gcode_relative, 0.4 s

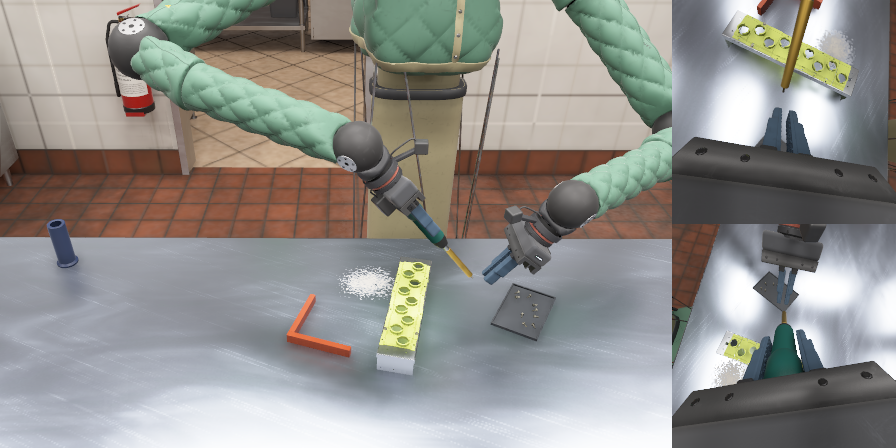R 685 -67 243, 1 64 -77, 92 30 26, 34. L 679 69 121, 0 -61 -79, -100 0 0, 8. Base. Camera 1617 -223 877, -83 -1 -56, -1 100 0

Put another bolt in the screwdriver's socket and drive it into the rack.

T1 G91 G1 X37.1 Y-8.6 Z4.2 A-12.7 B3.3 C-6.9 S0.0
T2 G91 G1 X-2.2 Y62.9 Z-42.0 A18.2 B-0.5 C-0.6 S13.4
